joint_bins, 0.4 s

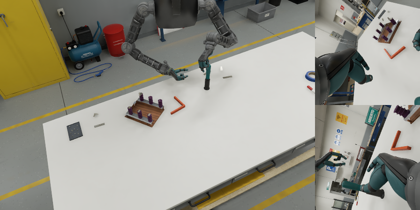R joints 13 35 -75 98 63 33 69, 367 56 149, 10 97 23, 99 -7 -16, 32, tips 15 14 124, 15 79 125, 7 44 74, -10 41 66. L joints 18 34 -20 126 37 -80 -18, 508 176 284, 31 17 -93, -62 78 -7, 9, tips 15 -30 124, 15 -64 126, 6 -44 74, -10 -40 66. Torso joints 423. Base. Camera 1861 -68 1340, -70 -6 -71, 0 100 -8

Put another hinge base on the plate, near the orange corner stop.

128 128 128 128 128 128 128 86 128 128 128 128 128 128 128 128 128 128 128 128 128 128 128 128 128 128 128 25 128 128 128 128 128 128 128 128 128 128 128 128 128 106 118 166
